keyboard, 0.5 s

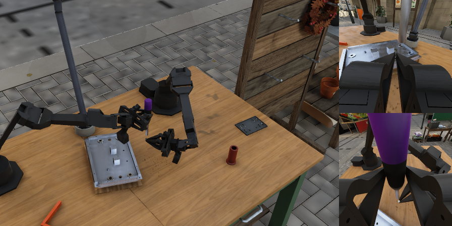R -14 1150 1412, 65 34 69, 73 0 -69, 31. L -7 1295 1402, -96 20 22, 22 0 98, 2. Camera 2194, 4 63 78, 100 -7 0

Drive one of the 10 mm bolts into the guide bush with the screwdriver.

R> d1 x10 L> r5 w3 x2
